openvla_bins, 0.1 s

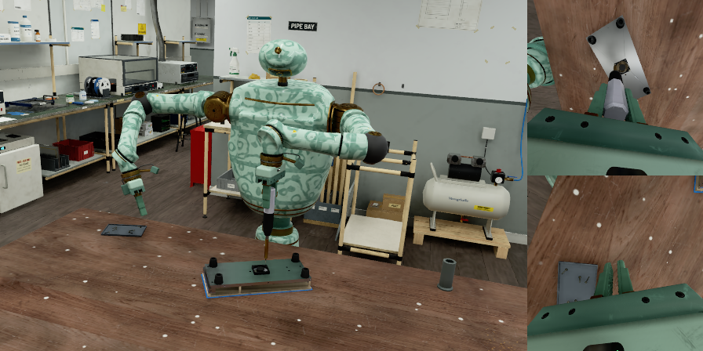R -430 130 1729, 27 95 13, 37 2 -93, 10. L 17 82 1465, -5 96 28, -44 23 -87, 29. Base. Camera 1515, 5 -96 -29

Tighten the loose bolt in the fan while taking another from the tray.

112 129 136 133 110 140 23 128 128 128 128 128 128 45 128 128 128
